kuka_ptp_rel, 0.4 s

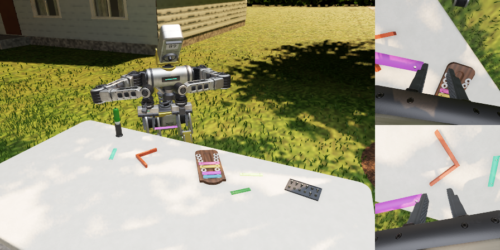R joints 86 50 -79 113 -90 100 70, 403 -199 174, 0 -2 -100, -12 -99 2, 38. L joints 95 11 -90 89 -86 93 72, 423 -14 174, 0 3 -100, 12 99 3, 38. Torso joints 357. Base. Camera 1779 -363 835, -87 24 -43, 28 96 -2

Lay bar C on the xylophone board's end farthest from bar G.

R: PTP_REL {A1 0.04, A2 -0.47, A3 -0.06, A4 -0.07, A5 -0.23, A6 0.03, A7 -0.30}
R: GRIP(40.0)
L: PTP_REL {A1 -0.03, A2 0.66, A3 0.10, A4 0.86, A5 -0.11, A6 -0.31, A7 0.44}
L: GRIP(40.0)
SET_base({forward 3.5, left 0.0, turn_left -0.64})
